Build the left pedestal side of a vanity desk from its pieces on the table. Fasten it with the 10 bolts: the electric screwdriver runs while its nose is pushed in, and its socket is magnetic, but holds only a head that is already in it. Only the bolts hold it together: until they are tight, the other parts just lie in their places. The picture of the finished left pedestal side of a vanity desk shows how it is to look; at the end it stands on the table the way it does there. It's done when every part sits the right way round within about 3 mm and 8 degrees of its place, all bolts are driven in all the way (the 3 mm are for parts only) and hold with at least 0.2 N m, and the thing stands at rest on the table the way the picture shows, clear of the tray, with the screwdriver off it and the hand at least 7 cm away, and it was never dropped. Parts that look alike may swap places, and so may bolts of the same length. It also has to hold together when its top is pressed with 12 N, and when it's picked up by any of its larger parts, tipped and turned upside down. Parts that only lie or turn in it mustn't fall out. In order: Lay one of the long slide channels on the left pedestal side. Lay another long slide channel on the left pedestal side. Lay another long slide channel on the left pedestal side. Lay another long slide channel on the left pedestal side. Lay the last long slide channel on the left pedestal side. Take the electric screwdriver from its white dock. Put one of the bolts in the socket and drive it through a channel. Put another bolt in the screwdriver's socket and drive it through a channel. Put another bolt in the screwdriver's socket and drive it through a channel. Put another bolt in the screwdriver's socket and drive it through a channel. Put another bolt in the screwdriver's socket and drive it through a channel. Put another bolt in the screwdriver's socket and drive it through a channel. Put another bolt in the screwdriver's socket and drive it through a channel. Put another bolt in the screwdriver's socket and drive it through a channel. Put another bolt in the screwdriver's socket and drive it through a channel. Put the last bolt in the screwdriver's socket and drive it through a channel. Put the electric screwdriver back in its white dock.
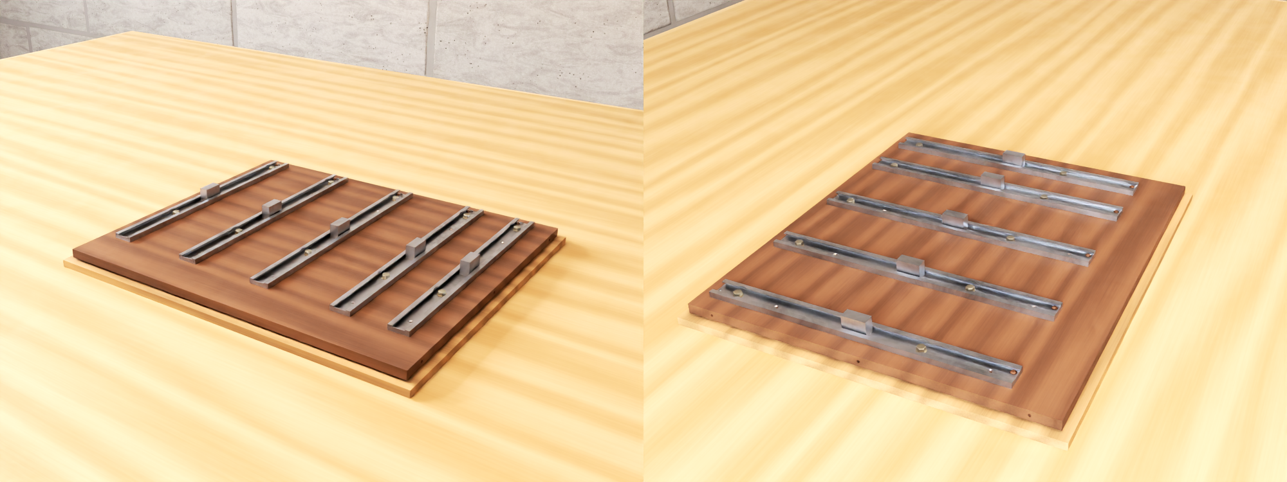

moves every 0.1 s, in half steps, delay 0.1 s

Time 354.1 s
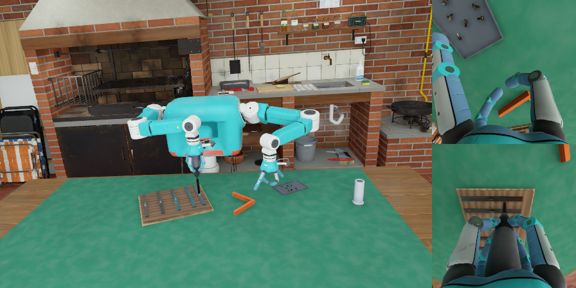C520 R468652598500600502452501413023t500483623i517500623m500519622r482500623e402606626 L554680602496600499572502431012t500512611i596500608m500488611r404500609e610618647

Ri470494479m501473483r529495481 L572496526503400497500
Ri470494479m501473483r529495481 L572496524503398499500
Ri470494479m501473483r529495481 L573498522501398498500
Ri470494479m501473483r529495481 L571502521501406498500
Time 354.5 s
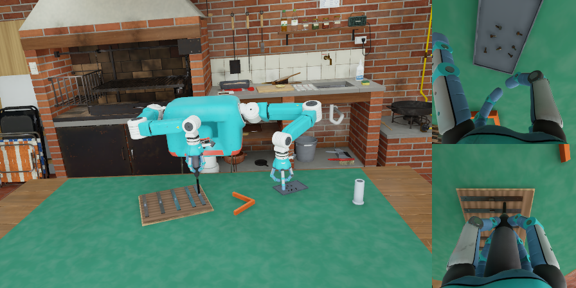C520 R468652598500600502452501413023t500483623i517500623m500519622r482500623e402606626 L568680607499600499600501490012t500512611i596500608m500488611r404500609e617610659

Ri470494479m501473483r529495481 L564510518501422498500
Ri470494479m501473483r529495481 L554524516500442500500
Ri470494479m501473483r529495481 L541538511500468500500
Ri470494479m501473483r529495481 L529540508500486500500
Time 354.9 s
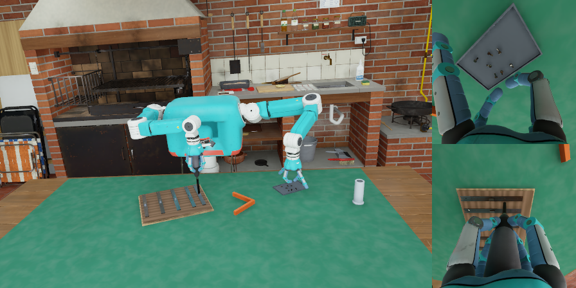C520 R468652598500600502452501413023t500483623i517500623m500519622r482500623e402606626 L583685611500600499587500550012t500512611i596500608m500488611r404500609e619603667

Ri470494479m501473483r529495481 L519530506
Ri470494479m501473483r529495481 L511518505
Ri470494479m501473483r529495481
Ri470494479m501473483r529495481 L501500503
